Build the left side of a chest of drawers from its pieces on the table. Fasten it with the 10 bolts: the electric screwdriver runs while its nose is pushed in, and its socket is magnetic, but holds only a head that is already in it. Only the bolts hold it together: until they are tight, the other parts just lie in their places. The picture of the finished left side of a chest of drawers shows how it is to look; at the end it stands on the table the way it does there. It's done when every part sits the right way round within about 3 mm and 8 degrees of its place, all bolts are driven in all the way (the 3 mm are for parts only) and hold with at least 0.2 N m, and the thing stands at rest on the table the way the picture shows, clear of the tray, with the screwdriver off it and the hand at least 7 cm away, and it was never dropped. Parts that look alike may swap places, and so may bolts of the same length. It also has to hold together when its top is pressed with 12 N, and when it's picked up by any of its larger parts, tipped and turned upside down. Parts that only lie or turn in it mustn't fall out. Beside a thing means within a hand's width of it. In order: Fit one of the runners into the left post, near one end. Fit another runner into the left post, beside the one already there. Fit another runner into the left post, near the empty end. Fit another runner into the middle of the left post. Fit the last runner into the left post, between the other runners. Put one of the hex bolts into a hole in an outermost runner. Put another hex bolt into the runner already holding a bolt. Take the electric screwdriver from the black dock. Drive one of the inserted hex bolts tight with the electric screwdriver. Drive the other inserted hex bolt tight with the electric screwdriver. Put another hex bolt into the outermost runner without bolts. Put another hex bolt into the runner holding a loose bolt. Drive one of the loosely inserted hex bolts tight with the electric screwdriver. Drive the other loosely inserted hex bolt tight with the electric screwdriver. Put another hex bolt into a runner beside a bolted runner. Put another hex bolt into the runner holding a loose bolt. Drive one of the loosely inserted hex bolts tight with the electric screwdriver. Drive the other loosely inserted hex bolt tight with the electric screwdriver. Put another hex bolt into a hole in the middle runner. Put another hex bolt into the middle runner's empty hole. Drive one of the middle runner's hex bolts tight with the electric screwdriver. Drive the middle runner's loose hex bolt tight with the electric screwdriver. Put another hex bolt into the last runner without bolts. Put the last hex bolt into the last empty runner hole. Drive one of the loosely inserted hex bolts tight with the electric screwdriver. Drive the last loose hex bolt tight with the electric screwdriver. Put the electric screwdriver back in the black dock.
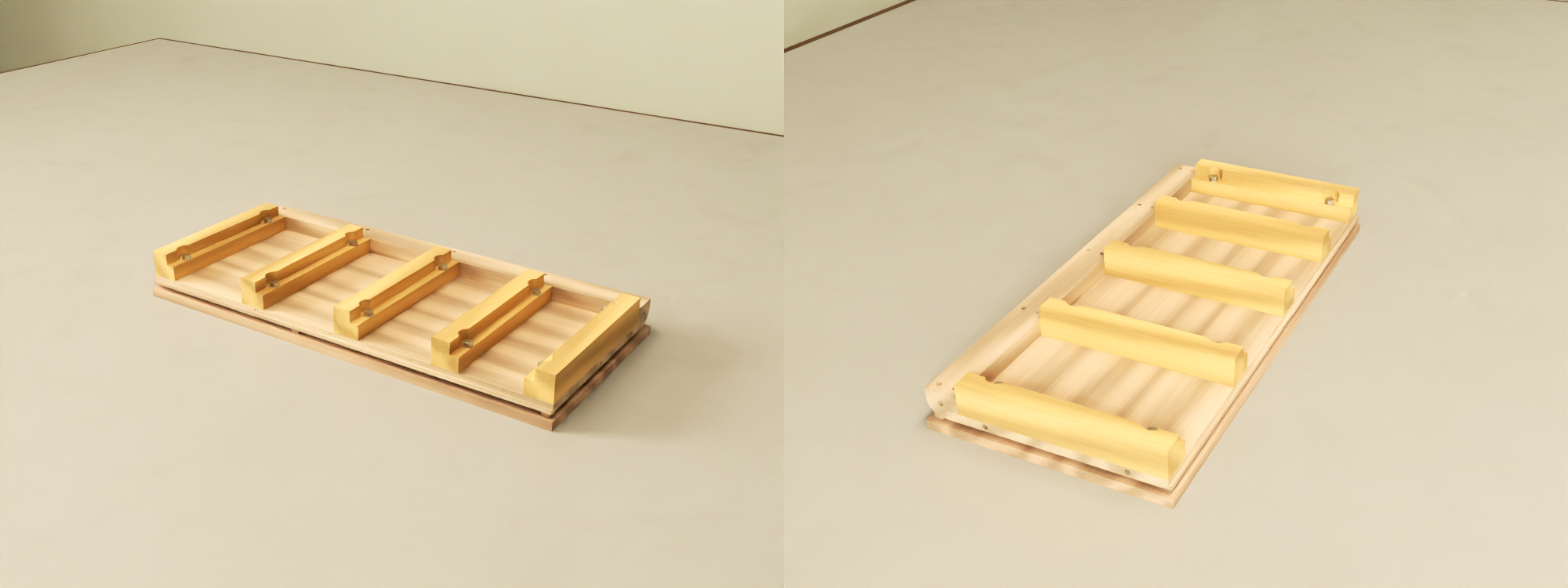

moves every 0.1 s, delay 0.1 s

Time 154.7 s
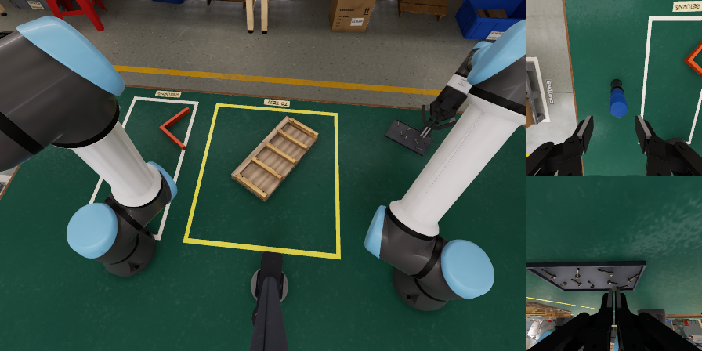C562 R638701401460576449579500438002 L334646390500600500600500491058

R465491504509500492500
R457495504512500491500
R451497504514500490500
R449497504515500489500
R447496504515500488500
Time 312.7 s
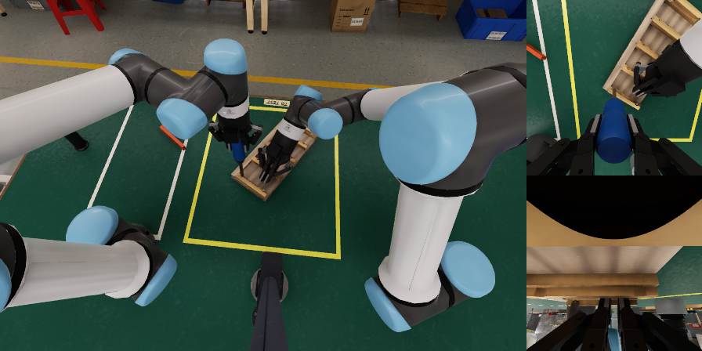C562 R501704355457570443580500440008 L482661357500600500600500491035

hold
hold
L499504499
hold
hold
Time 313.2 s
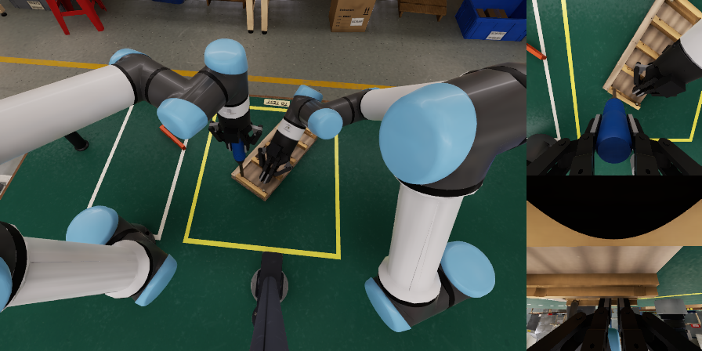C562 R501704355457570443580500440008 L482662357500600500600500491035

L500504500
hold
hold
hold
hold
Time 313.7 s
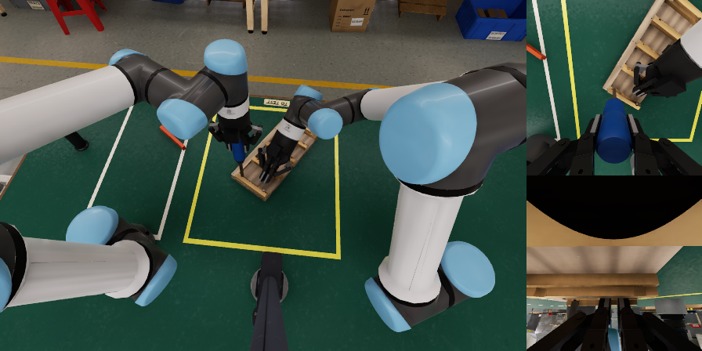C562 R501704355457570443580500440008 L482662357500600500600500491035

hold
hold
L500504500
hold
L499504500
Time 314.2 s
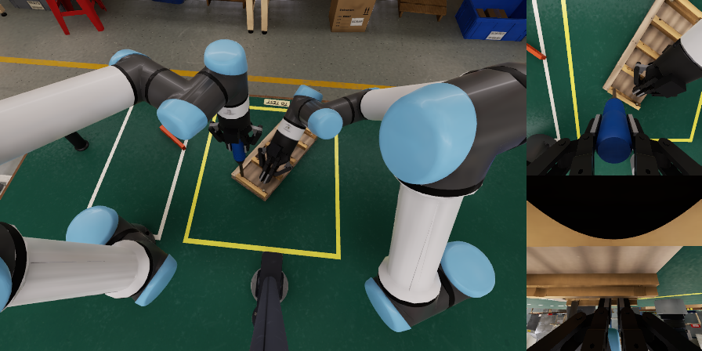C562 R501704355457570443580500440008 L482662357500600500600500491035

hold
hold
L500504499
hold
L500505500
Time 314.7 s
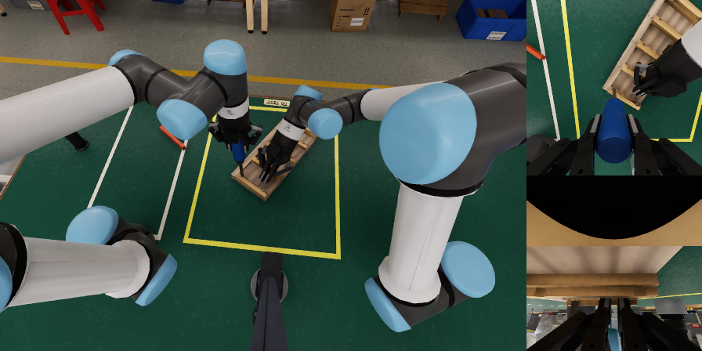C562 R501704355457570443580500440008 L482662357500600500600500491035

hold
hold
L499504499
hold
hold
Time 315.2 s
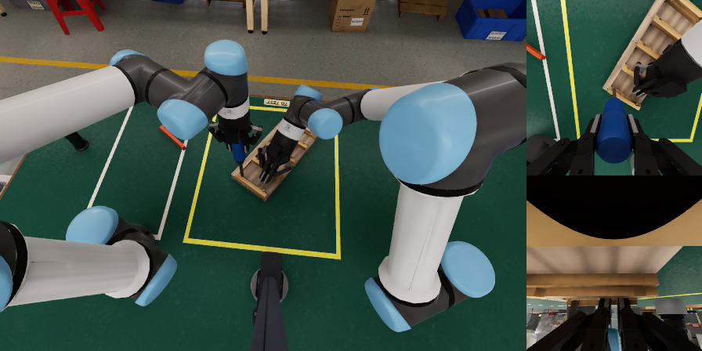C562 R501704355457570443580500440008 L482662357500600500600500491035

L500504500
hold
hold
hold
hold
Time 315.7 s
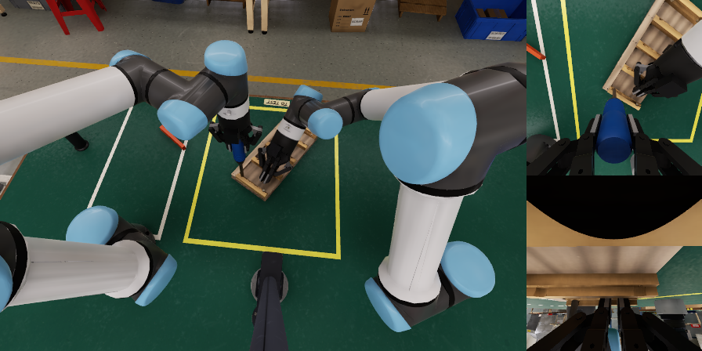C562 R501704355457570443580500440008 L482662357500600500600500492035

hold
hold
hold
hold
R500502500 L499503500
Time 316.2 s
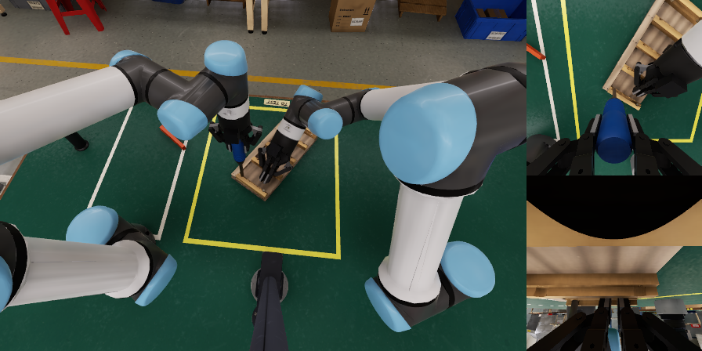C562 R501704355457570443580500440008 L482662357500600500600500491035

R500503499 L499500500
L499495500
L500492499
L503489498
L506486496
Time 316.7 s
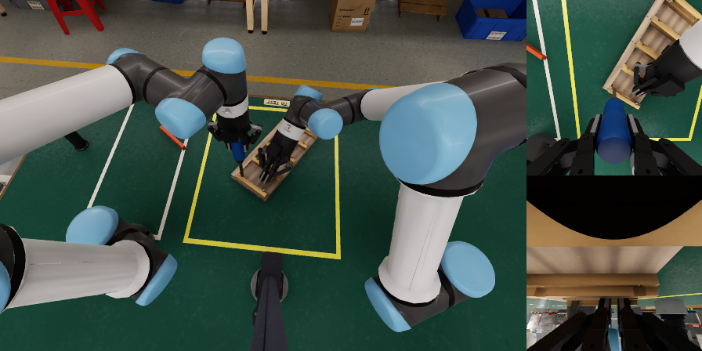C562 R501704355457570443580500440008 L482660357500600501600500491035

L512489490
L519493484
L525497480
L529499478
L525501480
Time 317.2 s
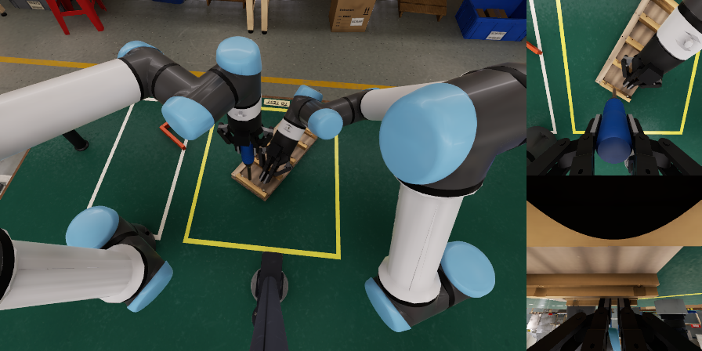C562 R501704355457570443580500440008 L492656349500600501600500491035

L519501485
L511502492
L504502497
hold
hold
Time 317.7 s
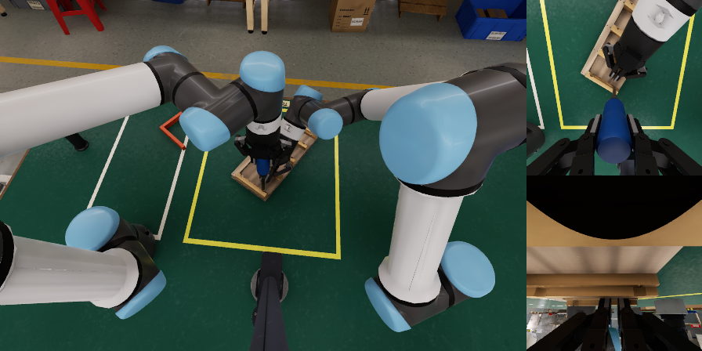C562 R501704355457570443580500440008 L499657344500600501600500491035

hold
hold
hold
hold
L501499500
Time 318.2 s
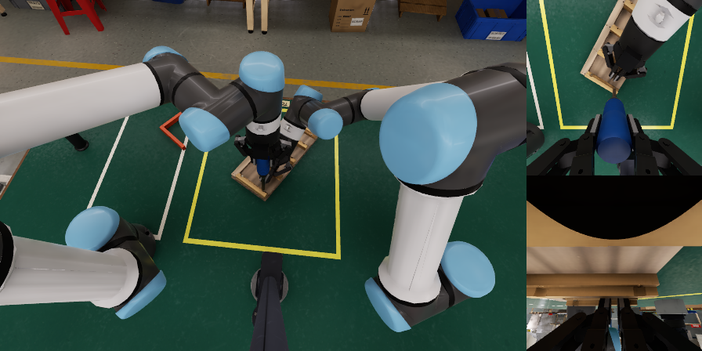C562 R501704355457570443580500440008 L499657344500600501600500491035

hold
hold
hold
hold
hold
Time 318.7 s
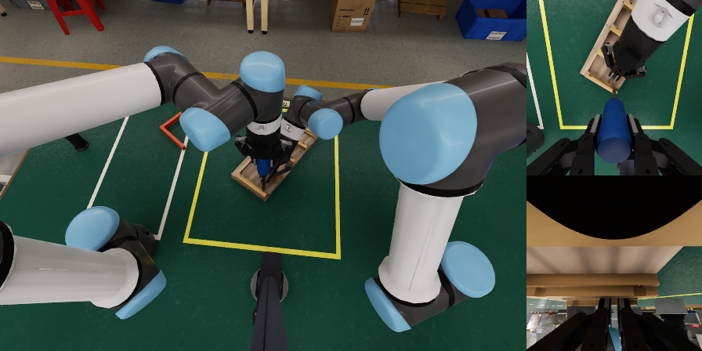C562 R501704355457570443580500440008 L500657344500600501600500491035

hold
hold
hold
hold
hold
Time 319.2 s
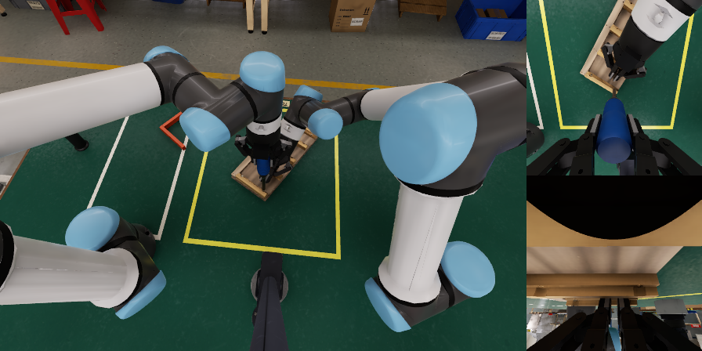C562 R501704355457570443580500440008 L500657344500600501600500491035

hold
hold
hold
hold
hold
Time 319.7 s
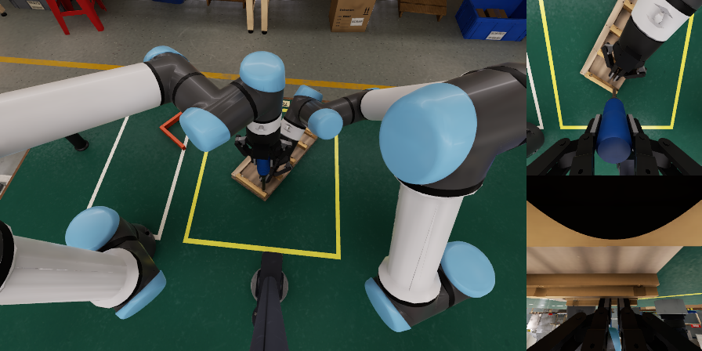C562 R501704355457570443580500440008 L500657344500600501600500491035

hold
hold
hold
hold
hold
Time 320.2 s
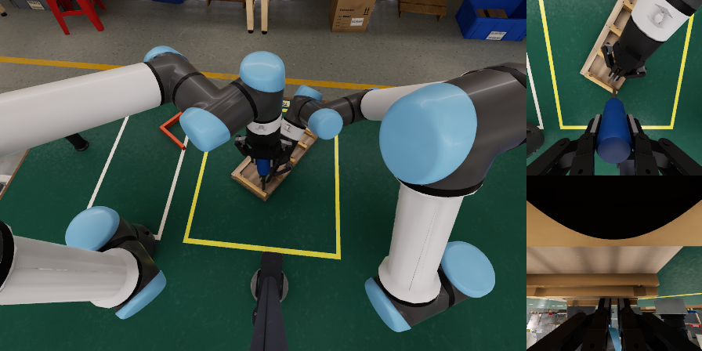C562 R501704355457570443580500440008 L500657344500600501600500491035

hold
L500501500
L500503500
L500505500
L500505500
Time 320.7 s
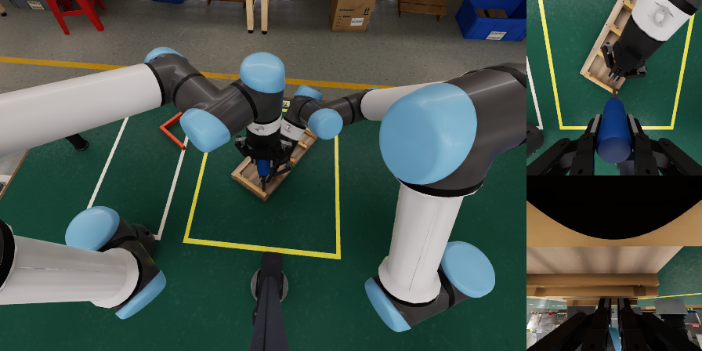C562 R501704355457570443580500440008 L500658344500600501600500491035

L500505500
L500505500
hold
hold
L500503500
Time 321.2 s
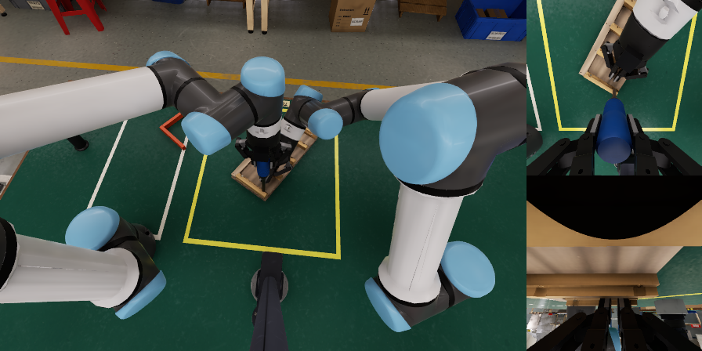C562 R501704355457570443580500440008 L500660344500600501600500491035

L500504500
hold
L500503500
L500504500
hold
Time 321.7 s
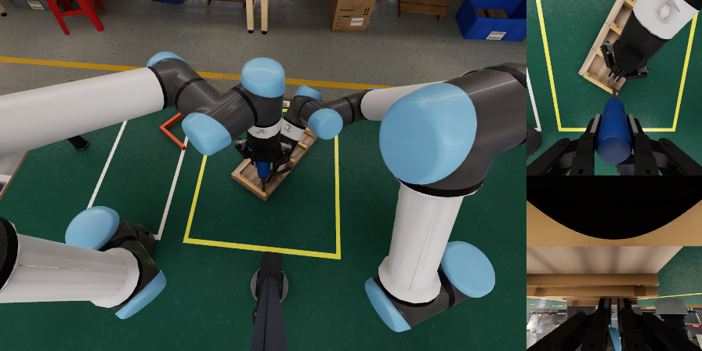C562 R501704355457570443580500440008 L500661344500600501600500491035

L500504500
hold
hold
hold
hold
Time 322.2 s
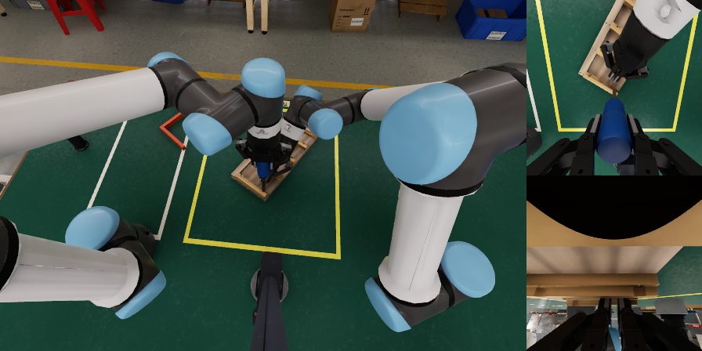C562 R501704355457570443580500440008 L500661344500600500600500491035

hold
hold
L500504500
hold
L500504500
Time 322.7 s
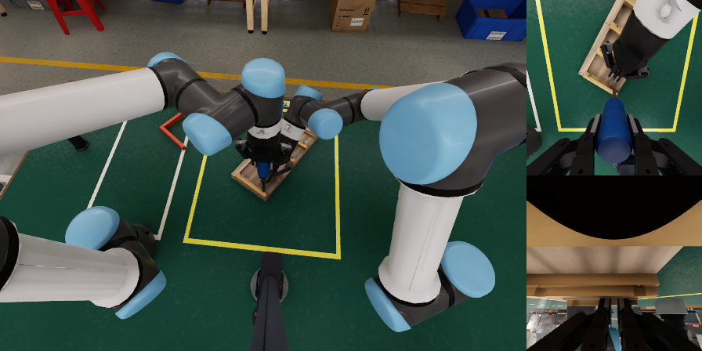C562 R501704355457570443580500440008 L500661344500600500600500491035

hold
L500504499
hold
L500504500
hold
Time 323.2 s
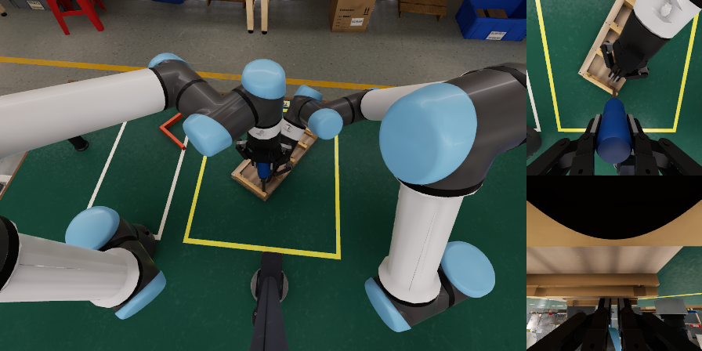C562 R501704355457570443580500440008 L500661344500600501600500491035

L500505500
hold
hold
L499504500
hold
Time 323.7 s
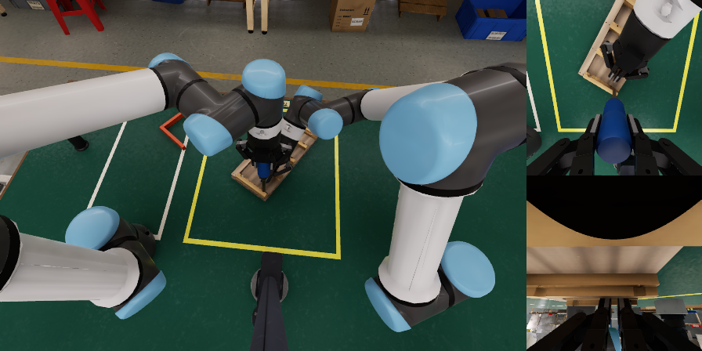C562 R501704355457570443580500440008 L500661344500600500600500491035

hold
L500504499
L500505499
hold
hold
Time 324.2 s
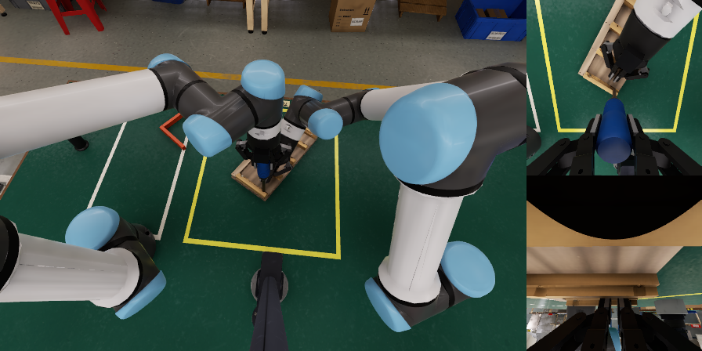C562 R501704355457570443580500440008 L500662344500600501600500491035

L500504500
hold
hold
L500505500
hold
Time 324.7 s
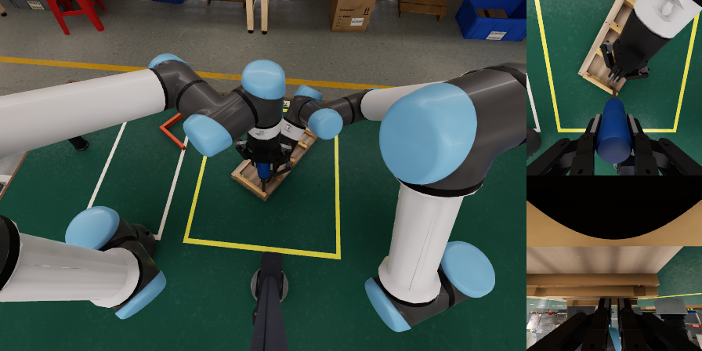C562 R501704355457570443580500440008 L500662344500600500600500491035

hold
hold
hold
hold
hold
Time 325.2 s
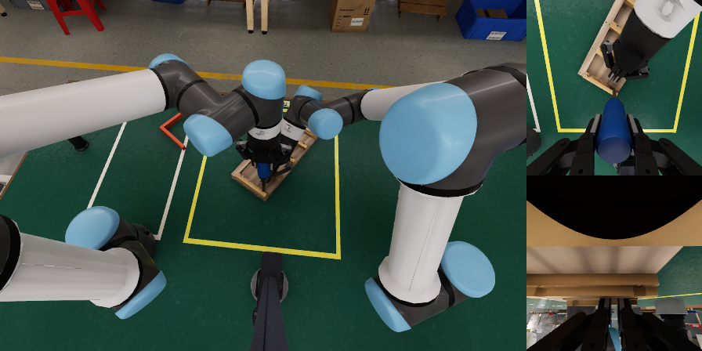C562 R501704355457570443580500440008 L500662344500600500600500491035

hold
hold
hold
hold
hold
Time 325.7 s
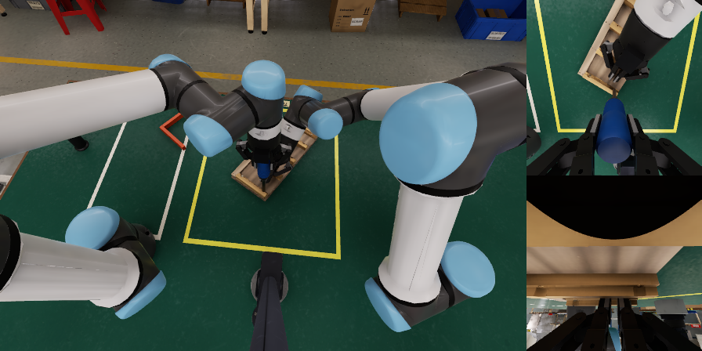C562 R501704355457570443580500440008 L500662344500600500600500491035

hold
L500505500
hold
hold
L499504499
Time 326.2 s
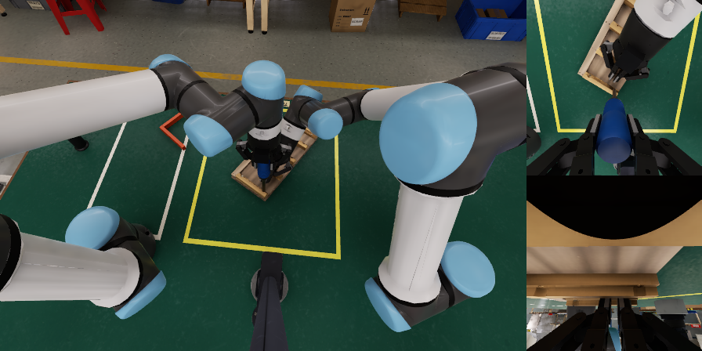C562 R501704355457570443580500440008 L500662344500600500600500491035

hold
L500504500
hold
hold
hold
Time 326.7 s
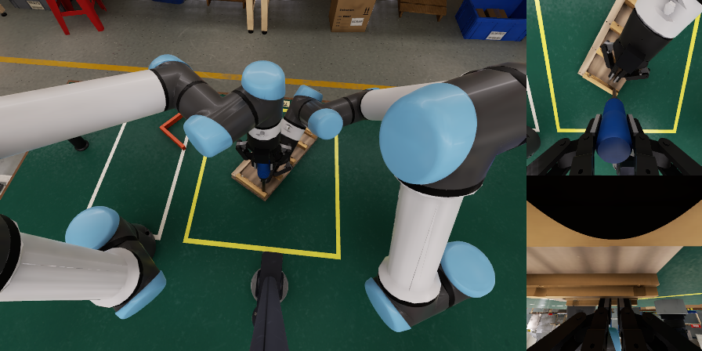C562 R501704355457570443580500440008 L500662344500600500600500492035

hold
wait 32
L500503500
L500501500
L500498500
L499494500
